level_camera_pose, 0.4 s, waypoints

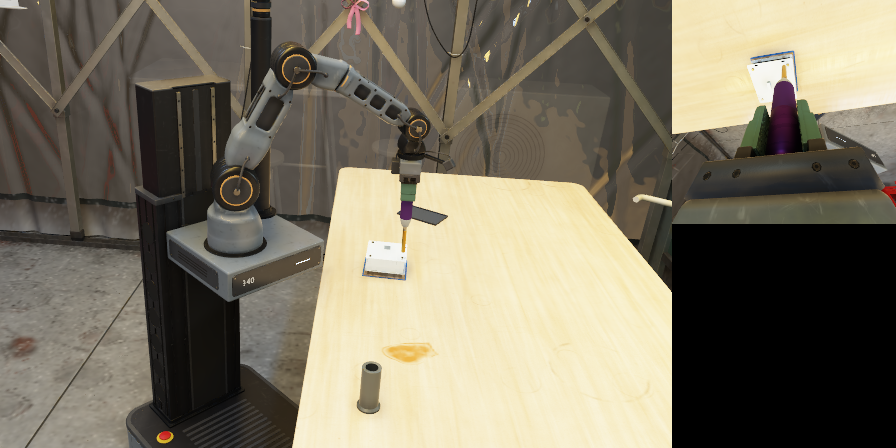R 221 602 1547, 3 100 4, -10 4 -99, 32. Base. Camera 1613, 2 41 91, 100 -5 0
R555651637503600504490504401032 B500500500

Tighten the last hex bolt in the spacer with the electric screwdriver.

R556651636501600500493500400001
